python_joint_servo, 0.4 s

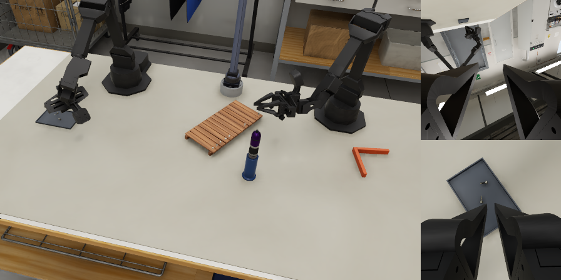R joints -3 14 111 -29 75 132, 376 -583 60, -30 -46 -84, -85 53 1, 11. L joints 35 0 141 138 59 10, 333 134 196, 34 -94 1, 91 33 26, 36. Camera 1261 138 887, -72 -12 -69, -21 98 4
right.servo_j([-0.050, 0.251, 1.937, -0.513, 1.306, 2.296])
right.gripper.move(0.011)
left.servo_j([0.617, 0.005, 2.455, 2.415, 1.033, 0.170])
left.gripper.move(0.036)

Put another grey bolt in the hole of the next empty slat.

right.servo_j([-0.109, 0.331, 1.923, -0.589, 1.258, 2.328])
